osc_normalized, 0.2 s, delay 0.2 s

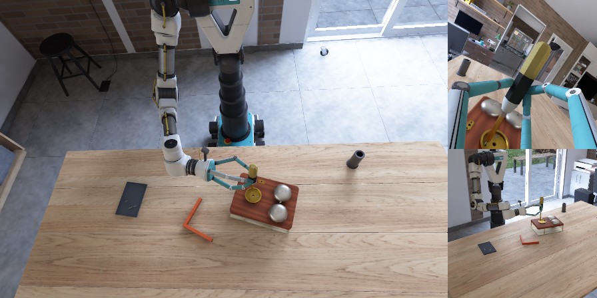R 593 81 971, 25 96 7, 97 -25 0, 19, tips 0 -23 198, 4 12 195, -4 12 195. Base. Camera 951 65 1808, -49 -9 -86, -2 100 -9

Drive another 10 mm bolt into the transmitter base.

[0.005, 0.000, -0.007, 0.000, 0.000, 0.000, 0.78, 0.000, 0.000, 0.000, 0.000, 0.000, 0.000, 0.000, 0.000, 0.000, 0.000, 0.000, 0.000]
